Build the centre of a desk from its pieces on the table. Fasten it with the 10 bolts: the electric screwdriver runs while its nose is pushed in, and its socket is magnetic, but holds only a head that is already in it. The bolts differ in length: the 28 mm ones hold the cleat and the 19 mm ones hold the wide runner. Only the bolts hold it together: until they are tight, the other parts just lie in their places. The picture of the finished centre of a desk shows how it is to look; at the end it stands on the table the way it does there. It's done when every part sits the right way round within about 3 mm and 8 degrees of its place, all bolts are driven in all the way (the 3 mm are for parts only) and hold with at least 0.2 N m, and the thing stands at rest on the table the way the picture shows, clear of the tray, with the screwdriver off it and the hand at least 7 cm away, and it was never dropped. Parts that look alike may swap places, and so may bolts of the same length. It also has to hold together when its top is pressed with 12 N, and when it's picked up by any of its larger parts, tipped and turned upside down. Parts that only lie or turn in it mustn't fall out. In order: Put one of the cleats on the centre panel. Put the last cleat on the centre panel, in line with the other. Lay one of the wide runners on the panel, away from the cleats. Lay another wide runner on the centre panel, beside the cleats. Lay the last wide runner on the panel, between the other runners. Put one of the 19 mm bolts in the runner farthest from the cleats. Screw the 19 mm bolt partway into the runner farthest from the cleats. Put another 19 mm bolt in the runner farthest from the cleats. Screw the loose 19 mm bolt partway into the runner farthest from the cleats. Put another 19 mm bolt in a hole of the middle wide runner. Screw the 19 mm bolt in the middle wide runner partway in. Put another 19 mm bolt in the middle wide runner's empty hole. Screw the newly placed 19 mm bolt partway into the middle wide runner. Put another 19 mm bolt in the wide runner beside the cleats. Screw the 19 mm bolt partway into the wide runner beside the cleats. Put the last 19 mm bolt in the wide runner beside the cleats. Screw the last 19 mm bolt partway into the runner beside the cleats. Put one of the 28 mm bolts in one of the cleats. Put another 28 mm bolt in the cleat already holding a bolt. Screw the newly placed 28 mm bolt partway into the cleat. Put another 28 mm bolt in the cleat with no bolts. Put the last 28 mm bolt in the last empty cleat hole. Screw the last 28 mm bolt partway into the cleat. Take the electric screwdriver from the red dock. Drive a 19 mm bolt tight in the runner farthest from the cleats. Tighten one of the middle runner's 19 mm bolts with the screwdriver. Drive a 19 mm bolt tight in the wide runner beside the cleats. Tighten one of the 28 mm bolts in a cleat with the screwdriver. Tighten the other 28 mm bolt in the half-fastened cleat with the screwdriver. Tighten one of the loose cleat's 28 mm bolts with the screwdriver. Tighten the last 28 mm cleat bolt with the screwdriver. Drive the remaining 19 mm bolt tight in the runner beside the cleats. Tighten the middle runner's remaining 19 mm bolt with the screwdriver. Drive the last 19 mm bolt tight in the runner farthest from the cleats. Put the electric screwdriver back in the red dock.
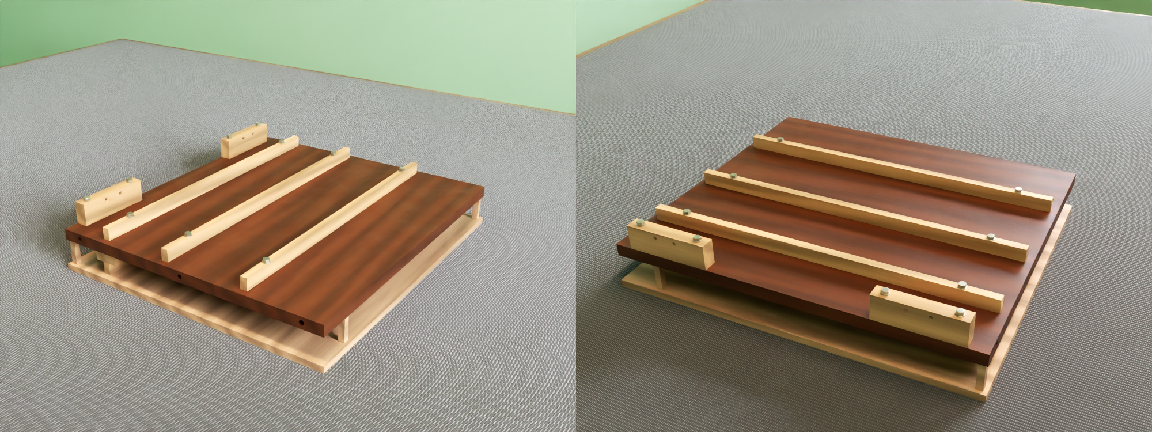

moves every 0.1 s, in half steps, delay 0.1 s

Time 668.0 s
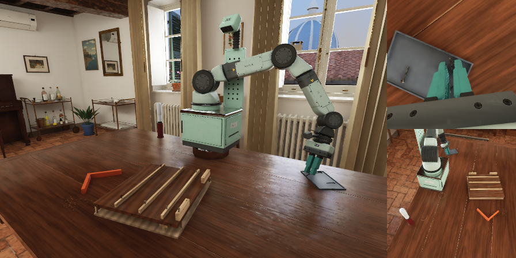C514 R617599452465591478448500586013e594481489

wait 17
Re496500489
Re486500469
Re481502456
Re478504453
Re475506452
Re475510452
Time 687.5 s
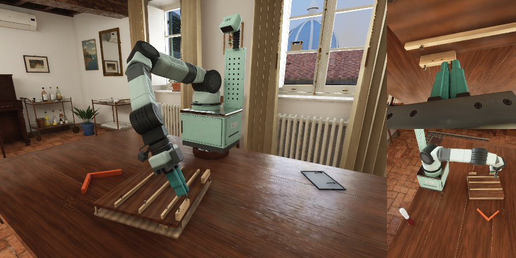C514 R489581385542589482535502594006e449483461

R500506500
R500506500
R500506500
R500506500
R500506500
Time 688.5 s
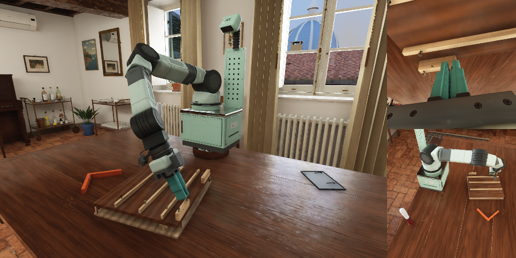C514 R489584385542589482535502594006e449485460

R500506500
R500506500
R500506500
R500506500
R500506500
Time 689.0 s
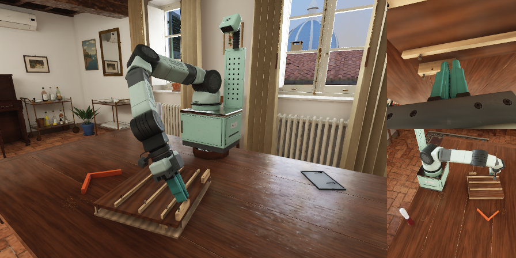C514 R489585385542589482535502594006e449486460

hold
hold
hold
hold
Re514486491
hold
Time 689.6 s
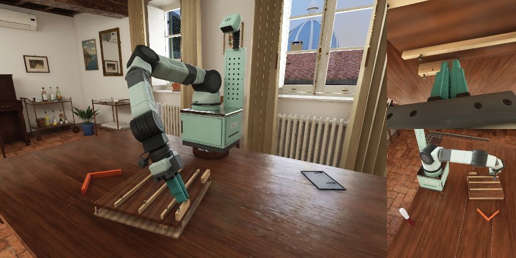C514 R489586385543589482535502593006e449487460

R500502500
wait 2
R498502501
hold
R499502503
hold
R499502503
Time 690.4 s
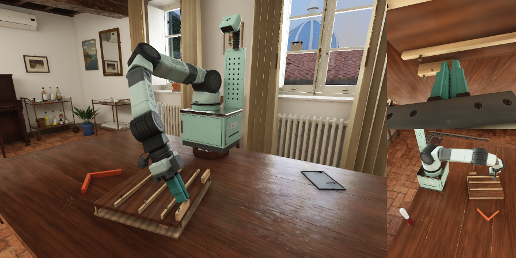C514 R489586385543589482535502594006e450485459

R501502502
hold
R501502502
R503502501
R502502499
hold
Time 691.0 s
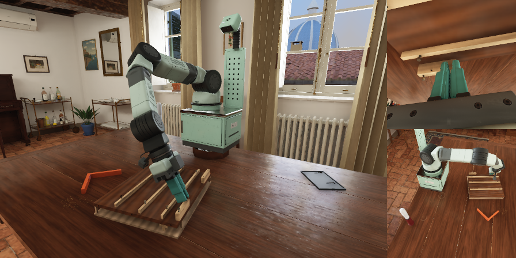C514 R489586385542589482536502593006e450485459

R501502497
hold
R499500498
R500500500
R500502500
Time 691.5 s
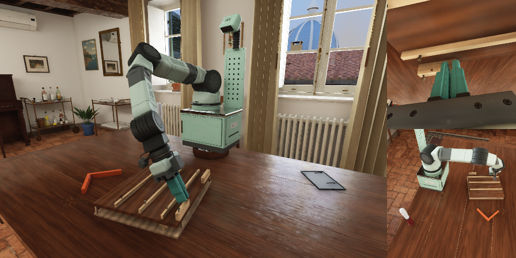C514 R489586385542589483535502594006e451485459

hold
hold
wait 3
Re507494495
hold
R500502500500500500509
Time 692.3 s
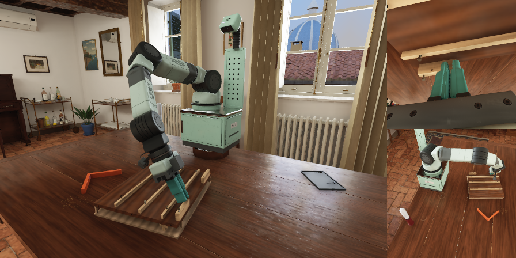C514 R489586385542589482535502594006e451484459

hold
hold
hold
hold
hold
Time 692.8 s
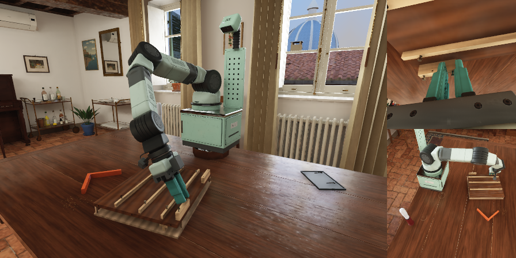C514 R489586385543589482535502593015e451484459

hold
hold
hold
hold
hold
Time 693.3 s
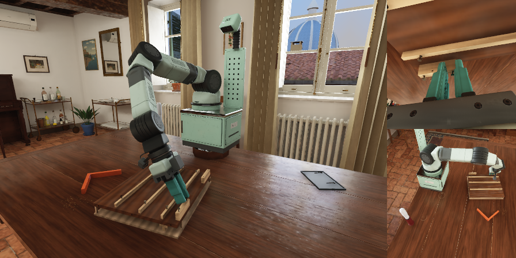C514 R489586385543589482535502593015e451484459

hold
hold
hold
R501500502501500502505
R501498502501500504500
R502496499503500507497
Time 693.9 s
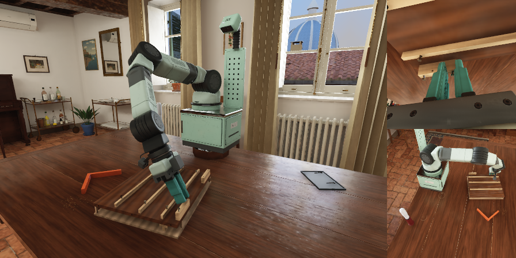C514 R489586385542589482535502593019e451484459

R502494499506500517500
R500494500509500524500
R502492499511500528500
R502494499511500530500
R506496498512500532500
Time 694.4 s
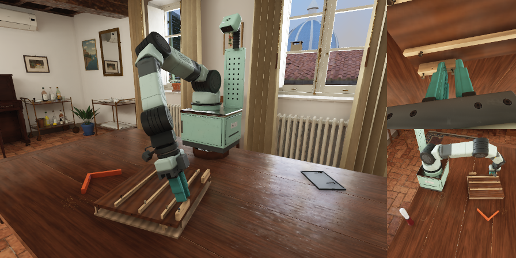C514 R490585385527596488535501594016e462476453

R506498498511500530500
R507498497510500526500
R506500498509500522500
R504502499505500513500
R504502499502500506500
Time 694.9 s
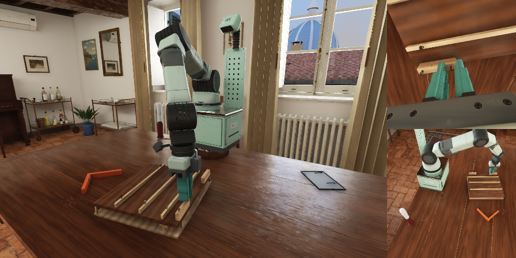C514 R491584384502600498535501594016e481470445

hold
R500502500500486500500
R498502501500450500500
R500500500500420500500
R500500500500410500500
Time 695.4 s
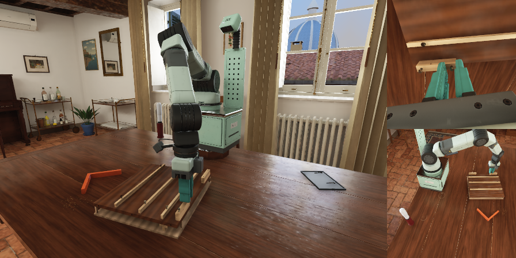C514 R491584384499600499518501598016e481471444

R500500500500406500500
R500500500500408500500
R500500500500424500500
R499500498500460500500
R500500500500488500500
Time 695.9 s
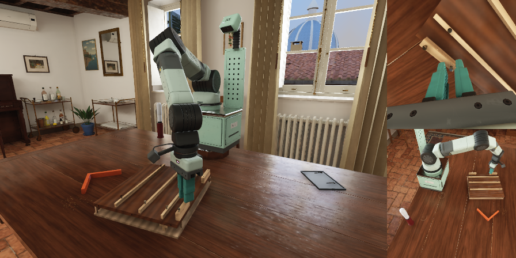C514 R491584384500600499441500580016e474475446

hold
R500500500
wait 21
R502500499
hold
R502500499
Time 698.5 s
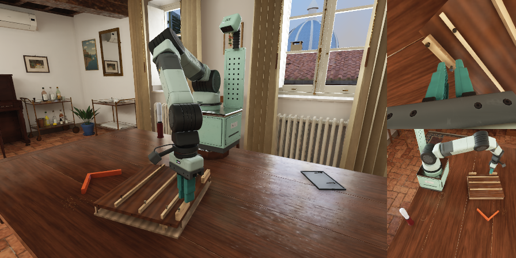C514 R491584384500600499437500577016e474475446

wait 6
R500500500500500500483
hold
hold
hold
hold
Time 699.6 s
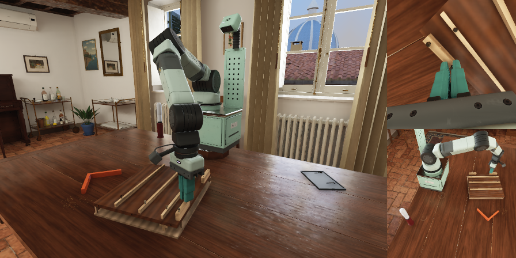C514 R492584384500600499437500577006e474475446

hold
R500502500
hold
R500504500
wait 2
R498502501
R498502501500502500500
R498502501500532500500
R498504501500568500500
R498504501500586500500
R498504501501594502500
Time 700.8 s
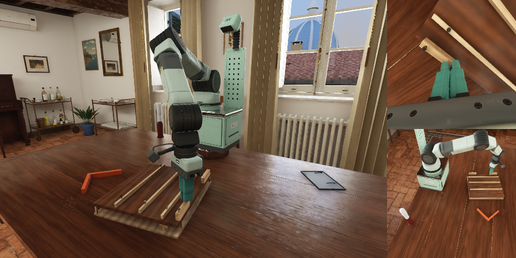C514 R492584384500600499457501590006e475474446

R498502501501594502500
R498502501501594502500
R498502501502592499500
R499502503502592499500
R499502503501594502500
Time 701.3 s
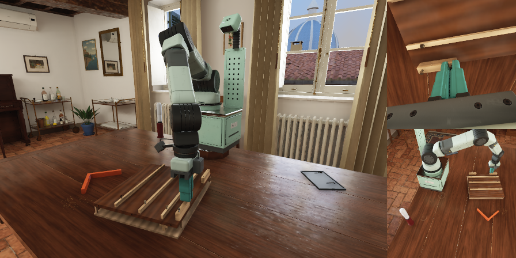C514 R491584384500600499542501591006e483471444

R499504503503594501500
R501504502503590501500
R501502502503590501500
R501502502502592499500
R501502502500592500500
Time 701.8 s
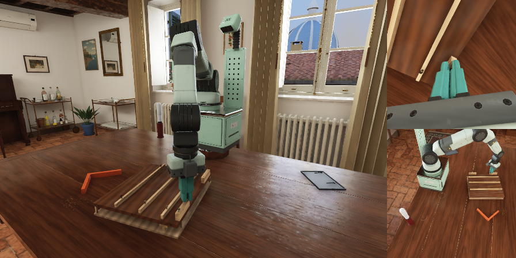C514 R491584384499600500597501526006e492468442

R501504502501590502500
R501502502502592499500
R501502502502592499500
R501502502500594500500
R501504502500594500500
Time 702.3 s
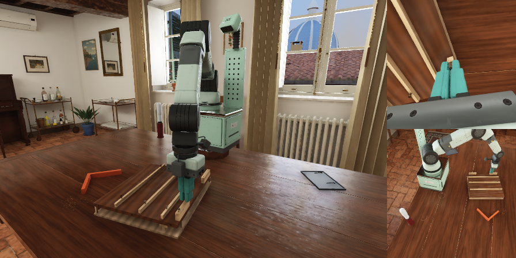C514 R491584384500600500582500443006e500468441

R500502500502590499500
R500502500502592499500
R500502500500592500500
R501502502500590500500
R500502500500592500500
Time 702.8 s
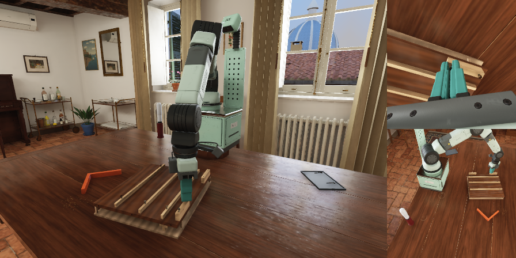C514 R491584384500600500508500400006e509469439

R500504500500592500500
R500502500500594500500
R500502500500592500500
R500502500500592500500
R500502500498590501500
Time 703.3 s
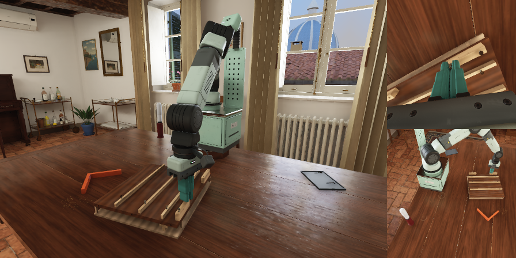C514 R491584384500600501429501430006e517471438

R500502500498592501500
R500502500500594500500
R500502500500594500500
R500502500498590501500
R500502500498560501500
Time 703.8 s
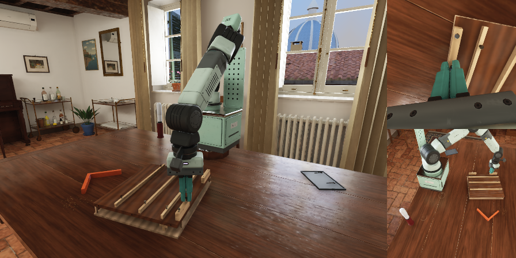C514 R491584384501600500400501509006e524474438

hold
R500502500500504500500
hold
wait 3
R500502500500498500514
R500502500500498500511
